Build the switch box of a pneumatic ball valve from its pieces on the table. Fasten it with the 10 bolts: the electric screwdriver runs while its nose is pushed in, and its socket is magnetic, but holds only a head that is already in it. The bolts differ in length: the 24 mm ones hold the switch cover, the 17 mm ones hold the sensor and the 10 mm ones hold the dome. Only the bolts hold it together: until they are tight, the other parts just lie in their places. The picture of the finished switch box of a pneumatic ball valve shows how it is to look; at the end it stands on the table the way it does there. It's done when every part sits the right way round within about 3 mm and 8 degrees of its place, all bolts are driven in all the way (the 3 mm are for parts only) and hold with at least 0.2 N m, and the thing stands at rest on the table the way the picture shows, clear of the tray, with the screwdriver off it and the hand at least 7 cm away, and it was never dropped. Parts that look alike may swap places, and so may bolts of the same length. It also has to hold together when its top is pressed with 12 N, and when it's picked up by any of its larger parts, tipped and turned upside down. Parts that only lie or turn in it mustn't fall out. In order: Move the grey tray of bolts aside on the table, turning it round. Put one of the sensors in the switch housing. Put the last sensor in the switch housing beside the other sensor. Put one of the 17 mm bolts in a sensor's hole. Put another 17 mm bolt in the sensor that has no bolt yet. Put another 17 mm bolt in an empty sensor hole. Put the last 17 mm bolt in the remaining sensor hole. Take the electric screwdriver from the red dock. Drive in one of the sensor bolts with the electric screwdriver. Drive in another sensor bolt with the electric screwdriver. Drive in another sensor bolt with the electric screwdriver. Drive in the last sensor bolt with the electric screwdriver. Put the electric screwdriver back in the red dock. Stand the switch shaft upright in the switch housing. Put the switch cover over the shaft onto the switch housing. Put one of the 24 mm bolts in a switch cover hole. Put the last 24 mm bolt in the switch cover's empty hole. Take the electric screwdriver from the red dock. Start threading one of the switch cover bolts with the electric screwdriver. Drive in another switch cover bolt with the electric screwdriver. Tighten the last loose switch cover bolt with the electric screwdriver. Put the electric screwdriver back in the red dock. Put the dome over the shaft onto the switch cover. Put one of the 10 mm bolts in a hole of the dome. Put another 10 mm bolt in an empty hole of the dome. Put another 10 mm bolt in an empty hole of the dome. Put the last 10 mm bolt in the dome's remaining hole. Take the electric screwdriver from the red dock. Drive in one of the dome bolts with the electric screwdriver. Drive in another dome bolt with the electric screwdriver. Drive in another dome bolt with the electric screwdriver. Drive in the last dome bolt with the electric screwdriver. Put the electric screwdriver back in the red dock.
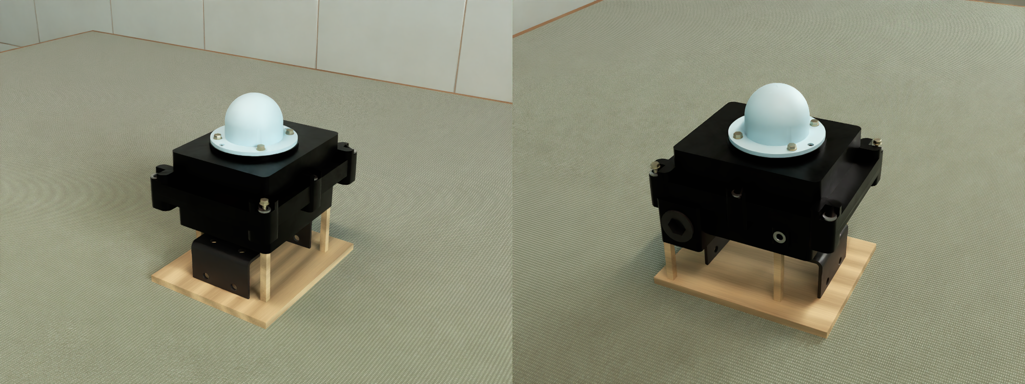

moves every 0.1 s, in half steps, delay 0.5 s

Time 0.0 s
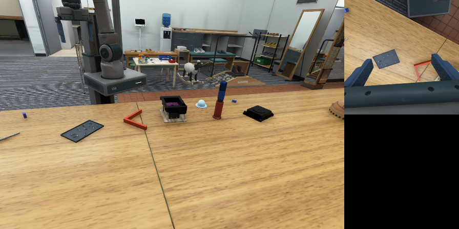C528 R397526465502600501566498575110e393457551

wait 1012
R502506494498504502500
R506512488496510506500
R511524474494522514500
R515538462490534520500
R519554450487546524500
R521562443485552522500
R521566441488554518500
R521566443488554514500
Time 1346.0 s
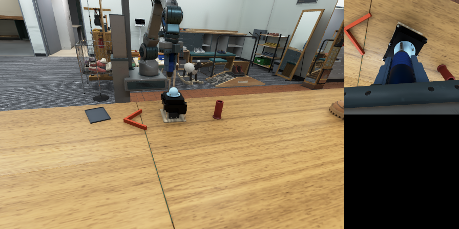C528 R501553469502600501574498567033e484468549

hold
hold
hold
hold
R500506500
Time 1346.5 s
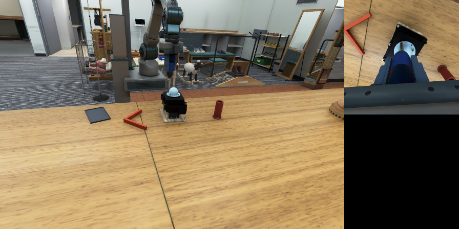C528 R501553469502600501574498567033e484468549

hold
hold
R500506498
hold
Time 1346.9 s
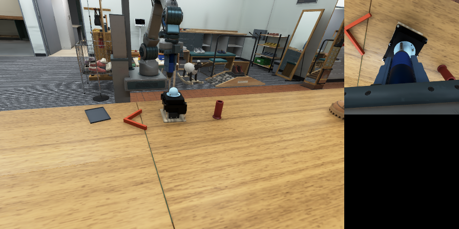C528 R501553469502600501574498567033e484468549

R500506500
R500506500
hold
hold
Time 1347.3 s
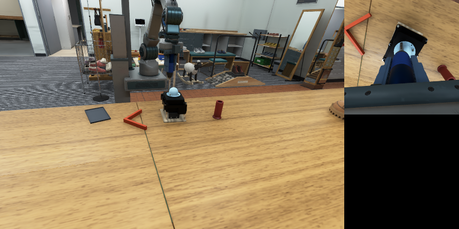C528 R501553469502600501574498567033e484468549

R500506500
hold
R500506500
hold
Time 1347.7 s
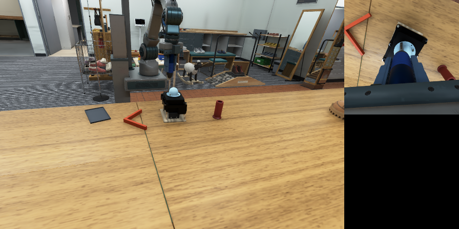C528 R501554469502600501574498567033e484468549

R500508500
hold
hold
hold
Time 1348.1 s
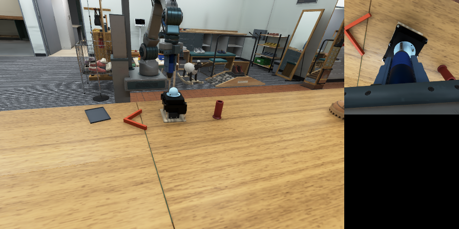C528 R501554469502600500574498567033e484468549

hold
R500506500
hold
hold
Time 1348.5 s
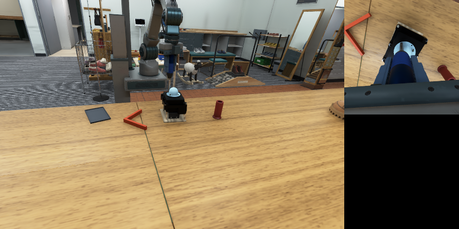C528 R501554469502600500574498567033e484468549

R500506500
hold
hold
R500506500
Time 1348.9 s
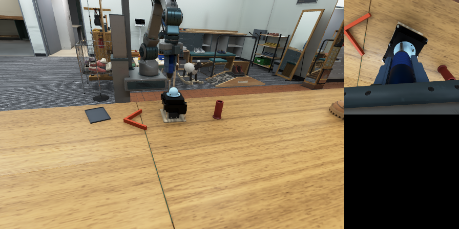C528 R501554469502600500574498567033e484468549

hold
hold
R500508500
hold
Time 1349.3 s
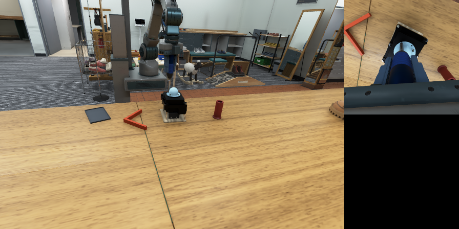C528 R501554469502600501573498568033e484468549

R500508500
R500508500
hold
R500510500
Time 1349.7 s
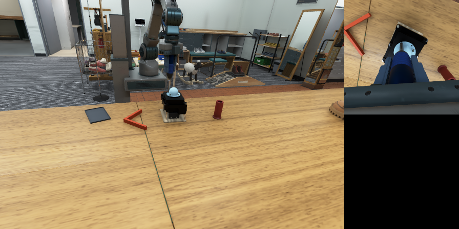C528 R501554469502600501574498567033e484468549

hold
R500510500
R500498500
hold
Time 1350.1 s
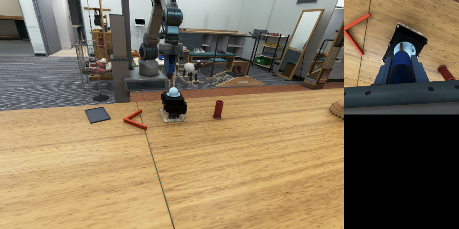C528 R501555469502600500574498567033e484468549

hold
hold
hold
hold
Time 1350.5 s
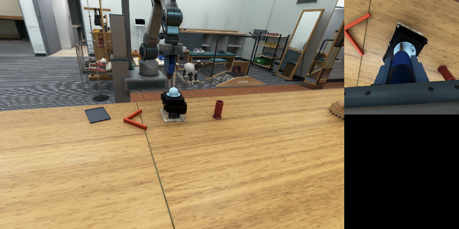C528 R501554469502600501574498567033e484468549

hold
R500502500
R500500500
hold
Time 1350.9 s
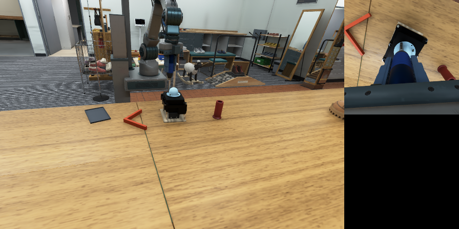C528 R501554469502600501574498567033e484468549

hold
hold
hold
hold
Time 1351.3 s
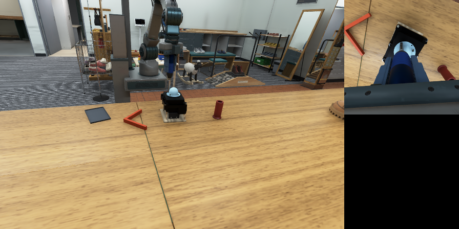C528 R501554469502600501574498567033e484468549

hold
hold
hold
hold
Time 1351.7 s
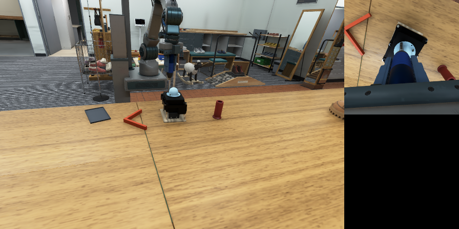C528 R501554469502600501574498567033e484468549

hold
hold
hold
hold
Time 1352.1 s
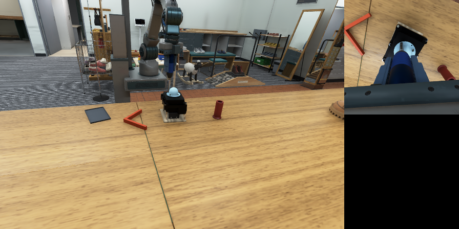C528 R501554469502600501574498567033e484468549

hold
hold
hold
R500504500
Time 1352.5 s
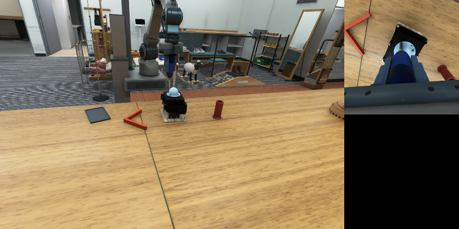C528 R501554469502600501574498567033e484468549

R500506500
hold
hold
R500506500
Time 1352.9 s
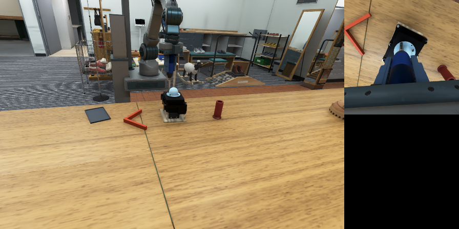C528 R501554469502600501574498567033e484468549

hold
hold
R500506500
hold
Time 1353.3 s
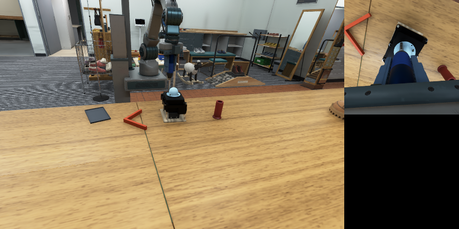C528 R501554469502600501574498567033e484468549

hold
hold
hold
hold
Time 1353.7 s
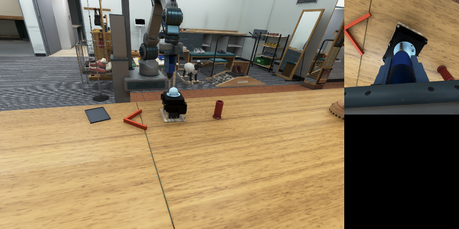C528 R501554469502600501574498567033e484468549

hold
hold
hold
hold
